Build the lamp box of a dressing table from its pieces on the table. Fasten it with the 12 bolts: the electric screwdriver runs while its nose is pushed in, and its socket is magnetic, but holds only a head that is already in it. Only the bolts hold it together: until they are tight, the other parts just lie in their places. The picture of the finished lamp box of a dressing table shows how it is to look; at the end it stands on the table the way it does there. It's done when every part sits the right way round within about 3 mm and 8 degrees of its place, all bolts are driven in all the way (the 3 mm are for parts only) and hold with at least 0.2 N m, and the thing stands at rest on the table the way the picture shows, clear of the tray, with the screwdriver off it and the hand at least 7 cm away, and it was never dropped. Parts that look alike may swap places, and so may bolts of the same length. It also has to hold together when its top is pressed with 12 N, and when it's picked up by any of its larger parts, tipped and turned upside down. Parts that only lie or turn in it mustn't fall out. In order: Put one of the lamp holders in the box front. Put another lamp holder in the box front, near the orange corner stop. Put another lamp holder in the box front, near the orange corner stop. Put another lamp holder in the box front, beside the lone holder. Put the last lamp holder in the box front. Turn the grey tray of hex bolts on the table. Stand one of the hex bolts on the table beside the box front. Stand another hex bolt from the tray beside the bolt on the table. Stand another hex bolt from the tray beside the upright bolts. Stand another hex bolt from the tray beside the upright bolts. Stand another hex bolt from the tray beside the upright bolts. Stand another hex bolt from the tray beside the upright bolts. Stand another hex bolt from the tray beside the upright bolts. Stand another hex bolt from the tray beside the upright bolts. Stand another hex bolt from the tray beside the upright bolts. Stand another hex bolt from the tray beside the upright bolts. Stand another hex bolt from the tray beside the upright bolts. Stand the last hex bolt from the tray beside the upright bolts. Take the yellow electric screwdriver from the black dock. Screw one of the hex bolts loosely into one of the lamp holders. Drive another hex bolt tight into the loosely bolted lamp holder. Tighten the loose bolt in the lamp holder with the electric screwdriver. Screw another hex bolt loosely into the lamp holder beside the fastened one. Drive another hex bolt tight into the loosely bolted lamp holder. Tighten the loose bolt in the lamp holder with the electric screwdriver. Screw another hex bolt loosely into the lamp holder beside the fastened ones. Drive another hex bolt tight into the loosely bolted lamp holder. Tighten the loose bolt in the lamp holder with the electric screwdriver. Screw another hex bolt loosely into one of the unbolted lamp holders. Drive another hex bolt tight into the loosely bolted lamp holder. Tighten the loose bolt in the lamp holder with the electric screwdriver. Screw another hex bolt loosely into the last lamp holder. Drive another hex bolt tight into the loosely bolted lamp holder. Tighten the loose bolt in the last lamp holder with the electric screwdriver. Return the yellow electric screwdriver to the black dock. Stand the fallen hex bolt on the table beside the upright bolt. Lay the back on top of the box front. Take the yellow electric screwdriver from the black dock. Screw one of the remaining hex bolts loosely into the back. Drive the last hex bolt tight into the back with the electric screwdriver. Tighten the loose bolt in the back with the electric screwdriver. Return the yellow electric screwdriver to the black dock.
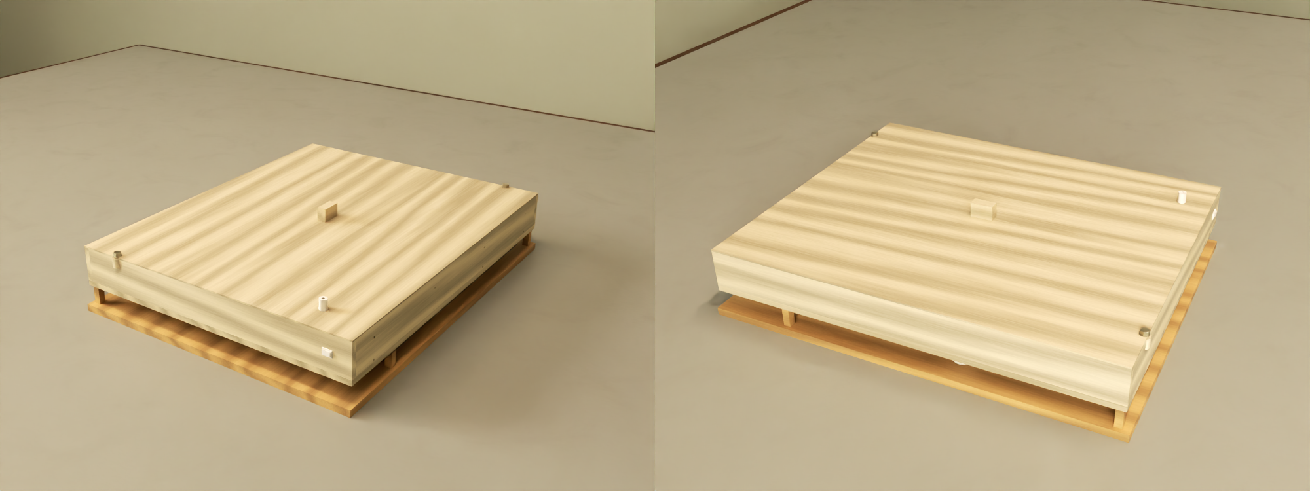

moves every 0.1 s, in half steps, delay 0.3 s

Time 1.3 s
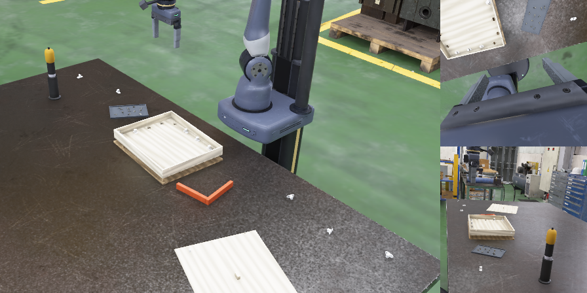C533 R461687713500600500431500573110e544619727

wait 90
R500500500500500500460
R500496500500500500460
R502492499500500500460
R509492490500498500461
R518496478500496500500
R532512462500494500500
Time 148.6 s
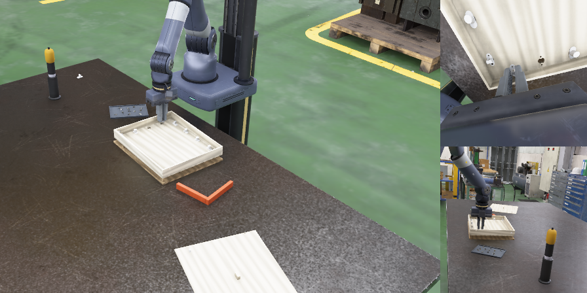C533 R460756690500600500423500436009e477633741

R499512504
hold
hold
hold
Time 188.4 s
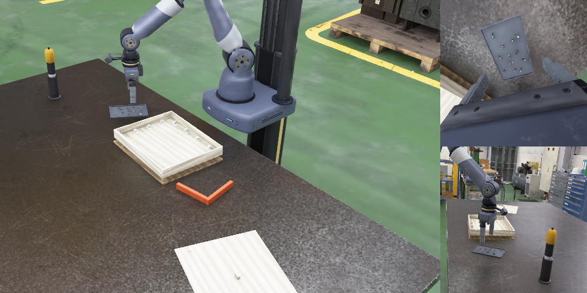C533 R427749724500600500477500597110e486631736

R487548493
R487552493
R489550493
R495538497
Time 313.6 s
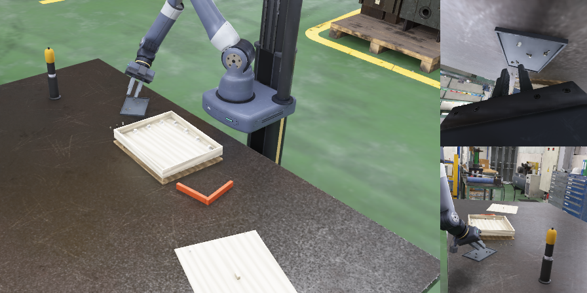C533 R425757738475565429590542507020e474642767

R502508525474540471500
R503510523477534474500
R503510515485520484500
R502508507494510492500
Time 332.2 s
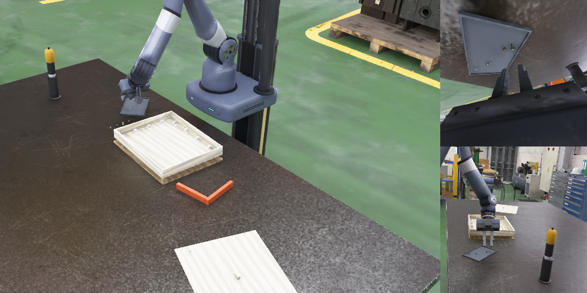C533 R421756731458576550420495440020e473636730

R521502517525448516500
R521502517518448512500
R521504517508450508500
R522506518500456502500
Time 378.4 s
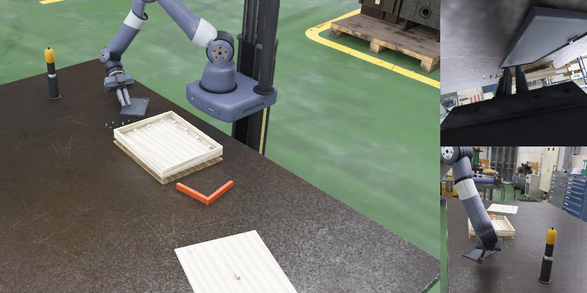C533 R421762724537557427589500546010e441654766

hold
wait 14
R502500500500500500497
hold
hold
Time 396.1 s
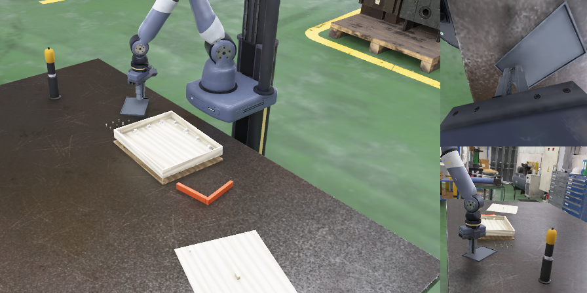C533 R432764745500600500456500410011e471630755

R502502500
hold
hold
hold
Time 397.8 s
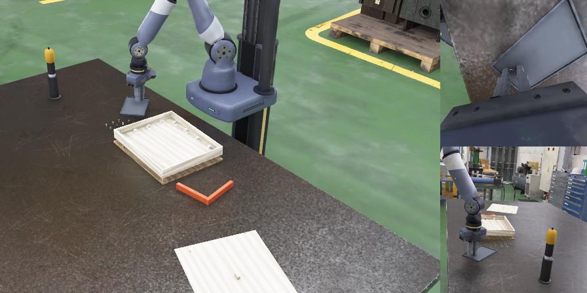C533 R432766745500600500455500411016e468631754

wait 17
R501498502
R502494500
R500488500500504498504
R500480500503510497500
R500478500508522492500
R502486499515540487500
R500494498522550485500
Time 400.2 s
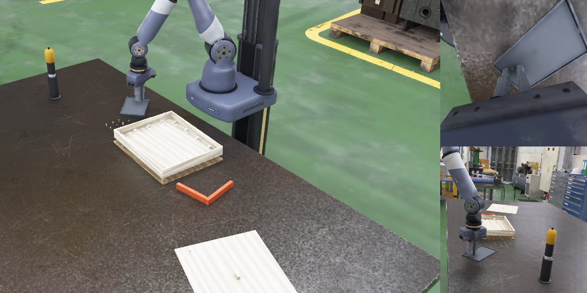C533 R432765745501600500454500411018e469631755

R500496498526552486500
R501496496529548489500
R503496497533548490500
R502496499536548494500
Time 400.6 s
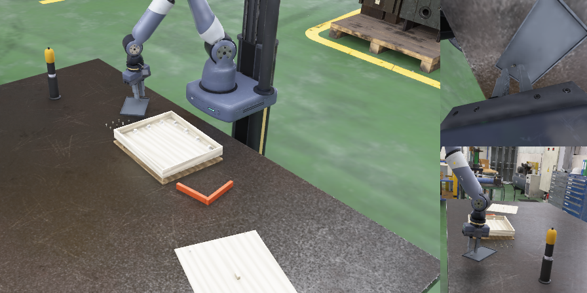C533 R432761745511599509433514427020e468632752

R502496499542546498500
R503498497543544502500
R503498497544542504500
R502496499545538509500
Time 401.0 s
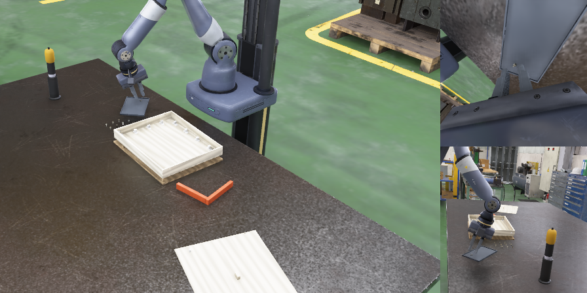C533 R432761744524593527414533462020e463636746

R500496500547534511500
R500498500548532514500
R502498499549530518500
R502498499547528520500
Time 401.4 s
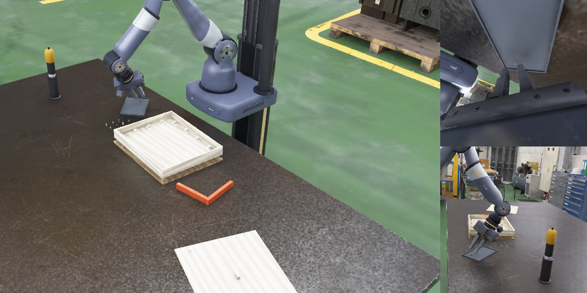C533 R432760744533582548407536502020e457643738

R502498499545524519500
R502500499537518517500
R502500500526510512500
R501500502513506507500
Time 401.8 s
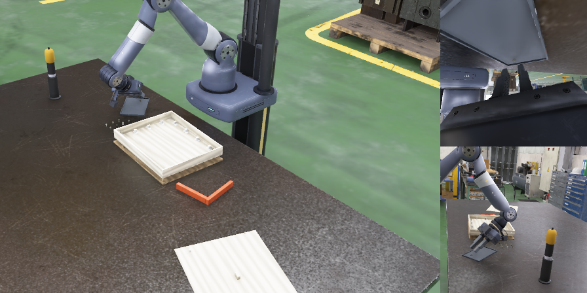C533 R432760743537565566408518534020e452652729

R502500500505502503500
hold
hold
hold
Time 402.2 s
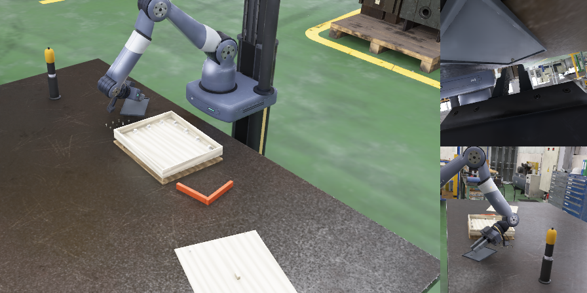C533 R433760743538554575410501545020e450658725

hold
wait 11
R501500504500502500491
R502504509500506500500
R503508511500508500500
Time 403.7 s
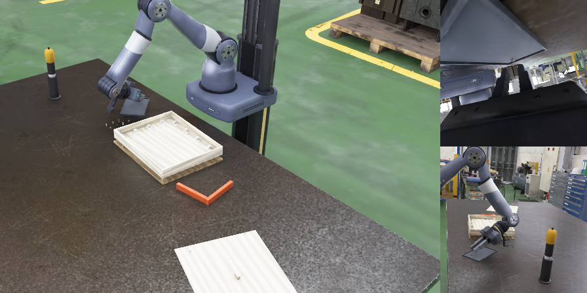C533 R433760743538554576410500544020e450658724

R503508513
R502508511
R501512506
R501514502
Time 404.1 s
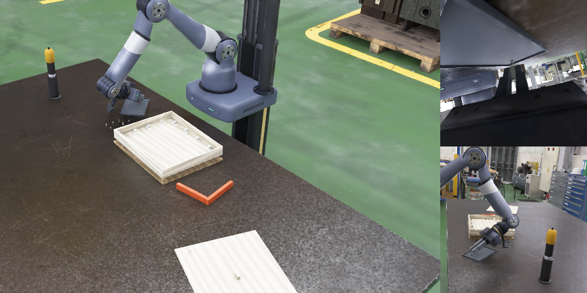C533 R433761744541554574412500548011e449658725

R501510502
R500504500
hold
hold
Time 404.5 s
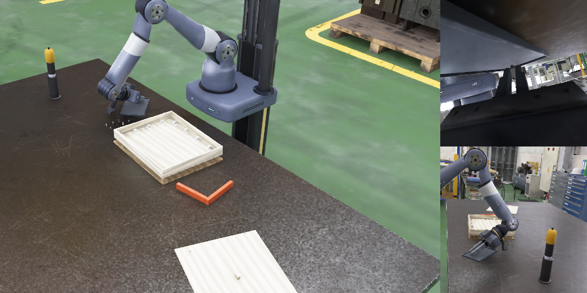C533 R433764746541553574412500548011e447660726

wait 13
R501498502498500500497
R501498502498500500507
R502500500500500500497
R500500500
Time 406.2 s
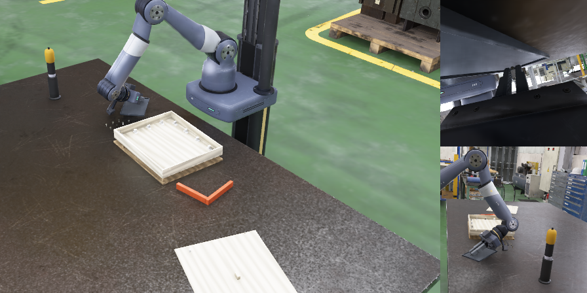C533 R433764745541554574412500548010e447661725

hold
hold
hold
hold
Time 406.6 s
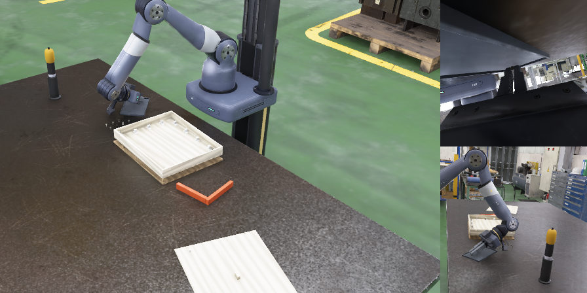C533 R433764745541554574412500548006e447660725

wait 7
R501498502
hold
R501494502
R500490500
R500484500
R500480500498500501500
R498480489479500501500
R494486474456502502500
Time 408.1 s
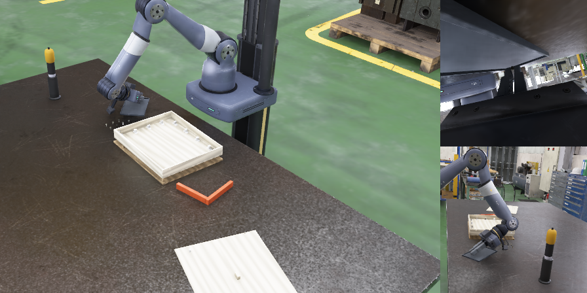C533 R433763746541554574412500548006e448660726

R490490463443502505500
R488496458441498506500
R488498456438496508500
R487500452438496512500
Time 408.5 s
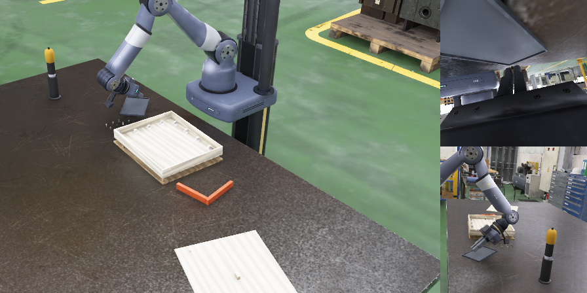C533 R432759742540566564413507548006e451652730

R486502449440494516500
R485502445442492519500
R484502440443490523500
R482504436445488530500
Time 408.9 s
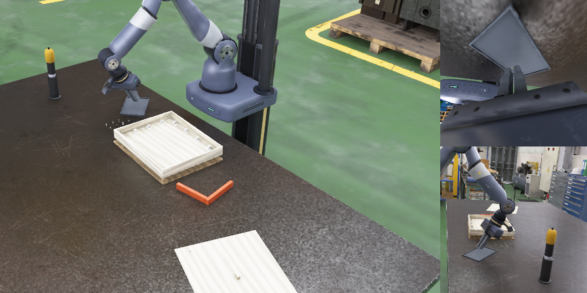C533 R429759733534589529410522539006e458642739

R482506438455486534500
R484508440465486533500
R487510454477490527500
R491514467485494519500
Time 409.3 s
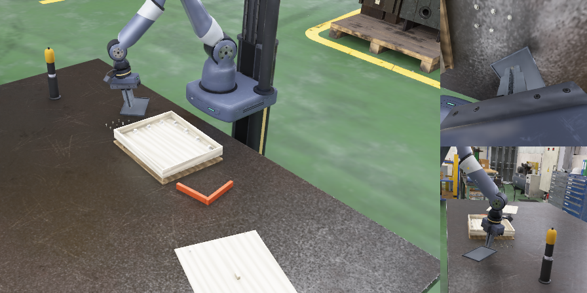C533 R426760719516598490404518522006e464636745

R496516483493496511500
R499518494497498503500
R502514499
R502510500
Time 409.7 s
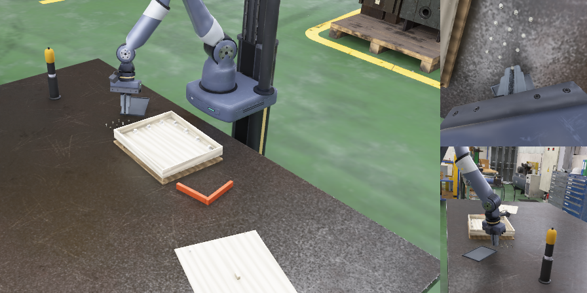C533 R422762709498596472401501512006e466635744

hold
R500502500
hold
hold
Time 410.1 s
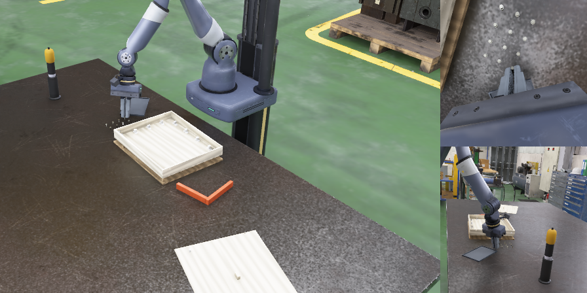C533 R422765708497596471401500512006e464637743

hold
R502500500500500500510
hold
hold
R500500502
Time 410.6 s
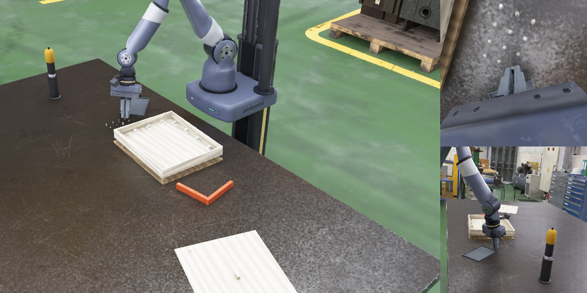C533 R422765708497596471401500512007e463637743

hold
hold
hold
hold
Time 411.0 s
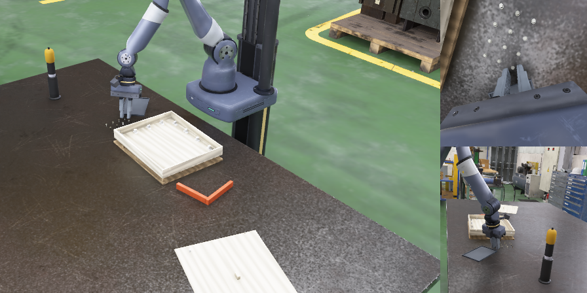C533 R422766708497596471401500512016e463637743

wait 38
R502496500
R502492500500500500540
R500480502500500502540
R497466503500500502540
R486448505498500501540
R469432507498498501540
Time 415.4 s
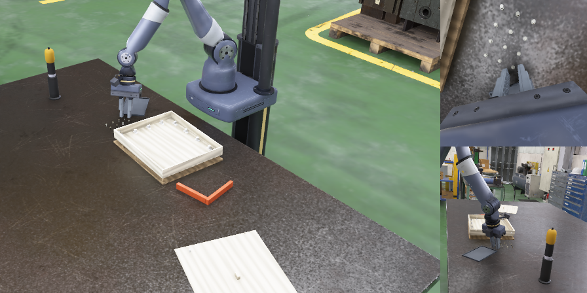C533 R422765708497596471401500511024e464636743

R453422509498498501534
R442422511500496498500
R438422512505496497500
R436424511507496498500
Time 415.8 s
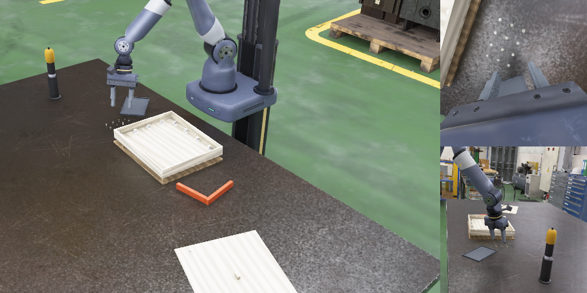C533 R417752709495595470401499511060e470632747

R436426511509496498500
R436428511511496498500
R434426511513496499500
R434426511515498499500
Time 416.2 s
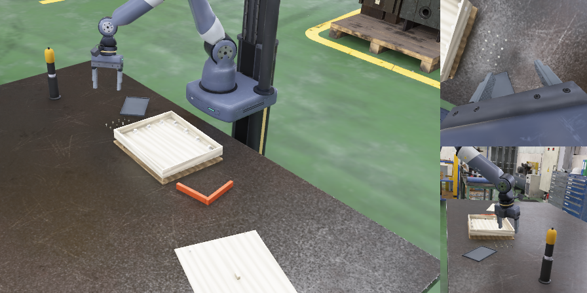C533 R404735712498596473400500508080e471631750

R434428511516500500500
R434428511516502500500
R436436511516504500500
R442444511516506502500
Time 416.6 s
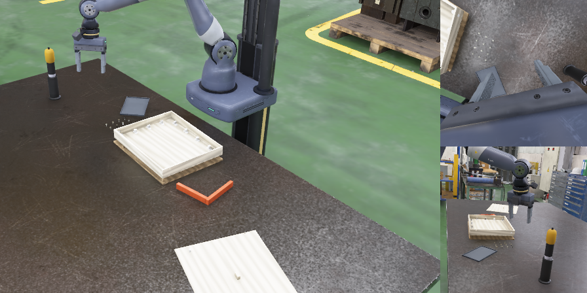C533 R389719714500599483400501506080e466633750

R451460509514506501500
R464478506510504500500
R476496505506504499500
R491504502504502499500
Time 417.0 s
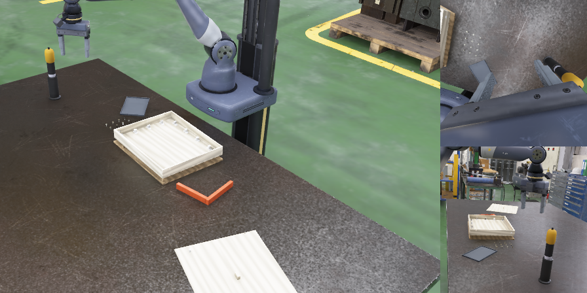C533 R376705717499600495400499510080e457640747

hold
R502500500
hold
hold
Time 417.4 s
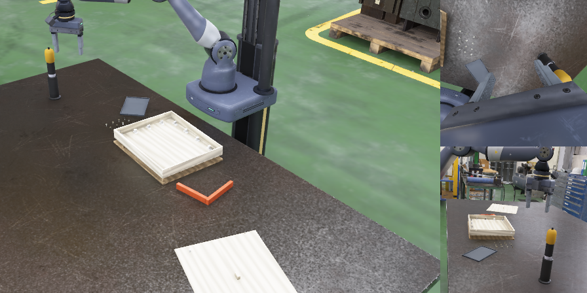C533 R371705717500600500401500512080e451646745

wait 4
B500494500
B500481500
B500466500
B499454500
B499447500
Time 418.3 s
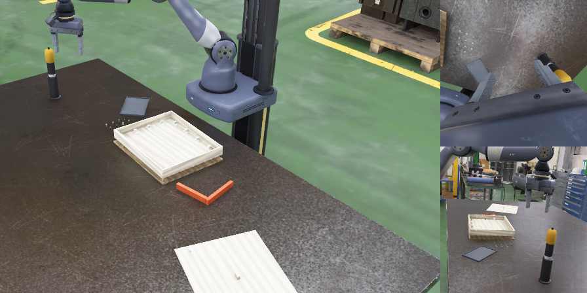C533 R371705717500600500401500511080e451646745

B500443500
B500446500
B499453500
B499462500
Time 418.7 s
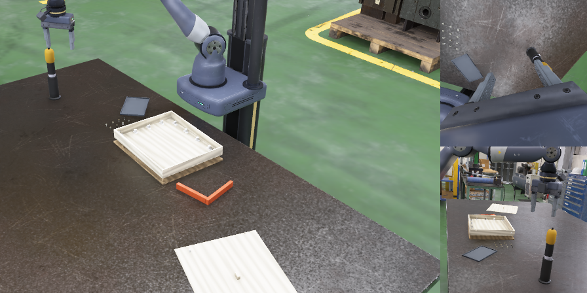C533 R358705731500600500401500511080e438646759

B500475500
hold
hold
hold
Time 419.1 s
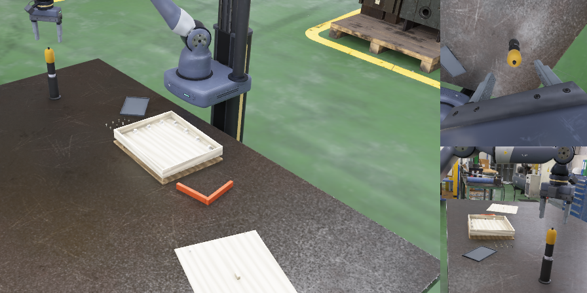C533 R344705747500600500401500511080e424646774

hold
hold
hold
hold
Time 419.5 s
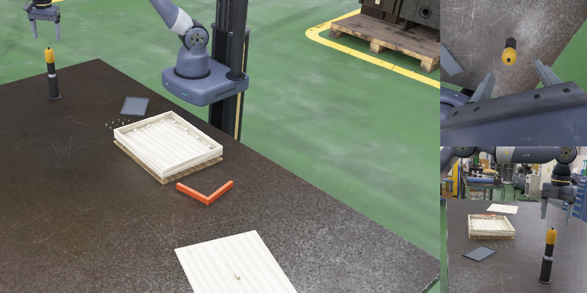C533 R343705748500600500401500511080e423646776

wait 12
R502500500500500500478
R506506493
R509512488
R510514484
R510518486
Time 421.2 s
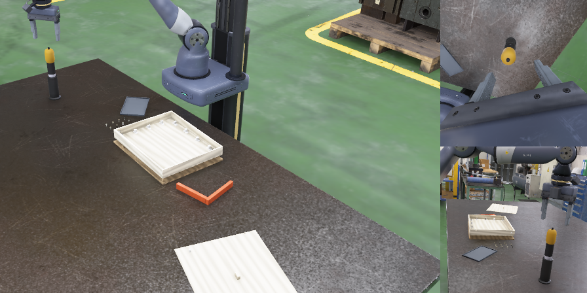C533 R342705748500600500401500512075e422646776

R508532492
R505544497
R502550500
R501550502
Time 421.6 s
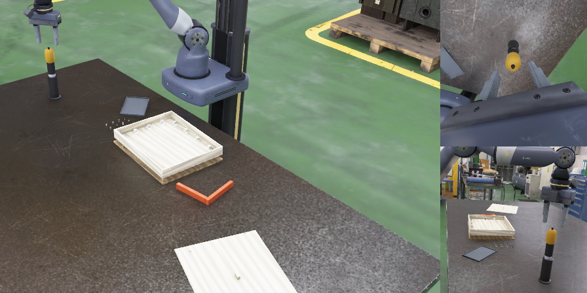C533 R344709745500600500401500511058e423646774

R501552502
R502550500
R502534500
R502522500
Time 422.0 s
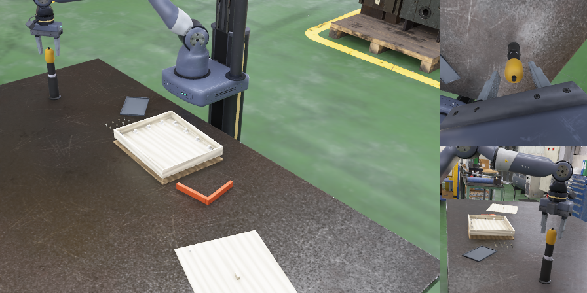C533 R344721745500600500401500511058e423646774

R500516502
R500514502
R501508502
hold
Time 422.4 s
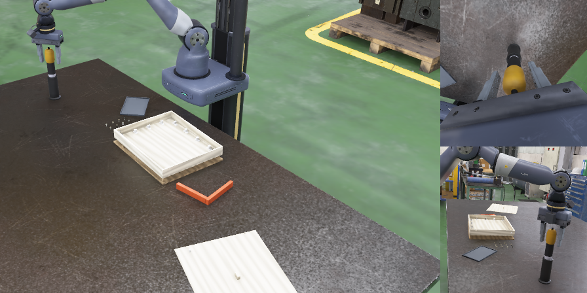C533 R344728745500600500401500511058e421648773

hold
hold
hold
hold
hold
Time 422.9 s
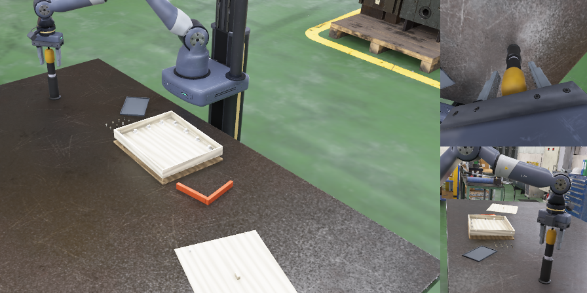C533 R344730745500600500401500511058e421649773

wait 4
R502498500500500500460
R502498500500500500460
R502498500500500500460
R501498502500500500460
R501498502500500500462
hold
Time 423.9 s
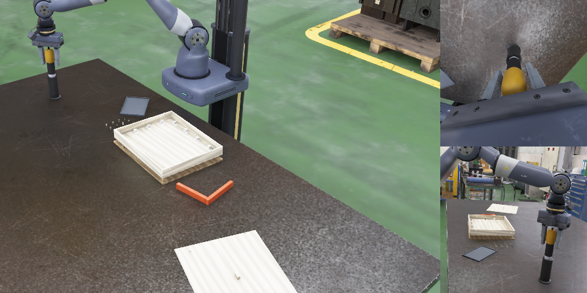C533 R344730745500600500401500511042e421648773

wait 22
R501496502
R501492502
R501480502
R501464502
R502442500
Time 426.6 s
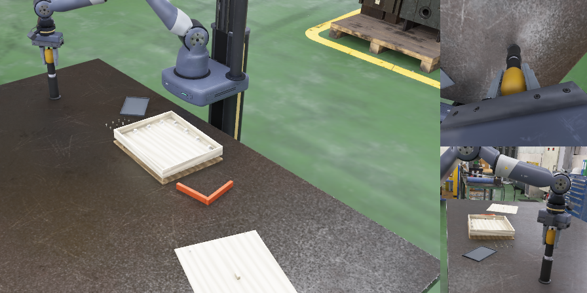C533 R344730745500600500401500511036e421648773

R502420499
R500404498
R500398500
R523418491500490500500
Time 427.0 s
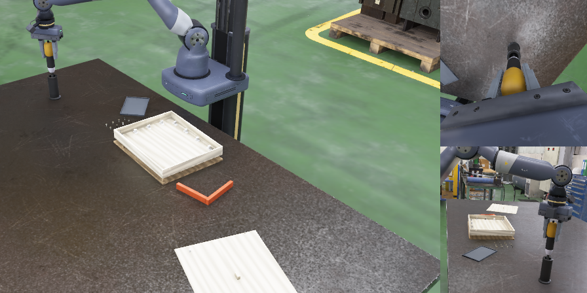C533 R344721745500600500401500511036e422647774

R556446474500474500500
R580470460500462500500
R589492454500456500500
R592508452498454500500
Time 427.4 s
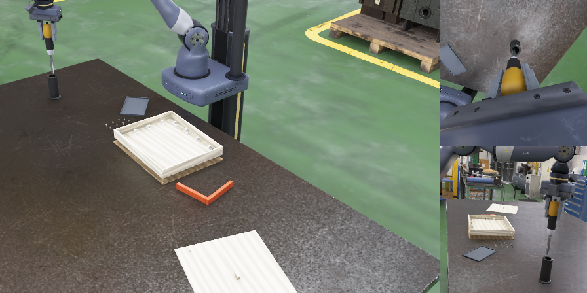C533 R347702743500600500400500506036e425644774

R592512452498454500500
R592514452500456500500
R592516450500454500500
R590518452500454500500
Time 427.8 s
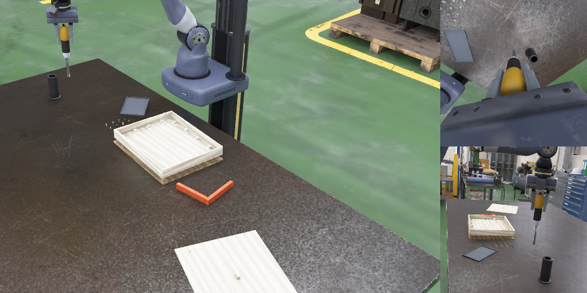C533 R366702733500600500404500473036e439634773

R587518453500456500500
R589520454499456498500
R589520454499456498500
R589520454500454500500
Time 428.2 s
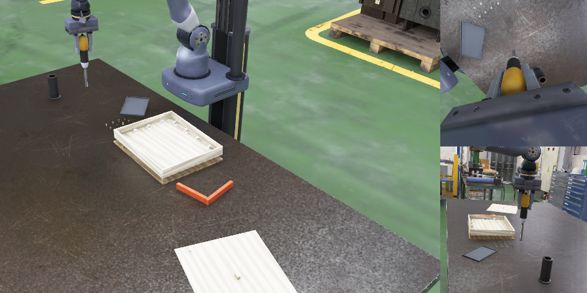C533 R386706722499600500419500442036e450629772

R587520453500456500500
R587522453500456500500
R587522455498456500500
R584524459499458498500
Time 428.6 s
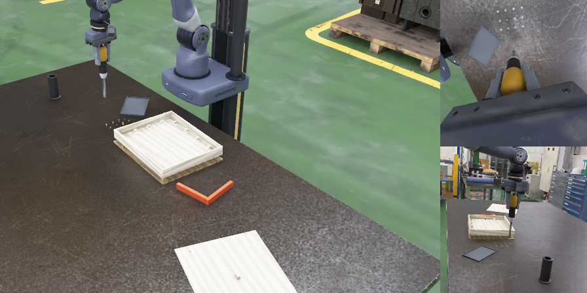C533 R405711711500600500443500418036e459627771

R577528461500462498500
R561528469500470500500
R544526478498478500500
R528522488498486500500
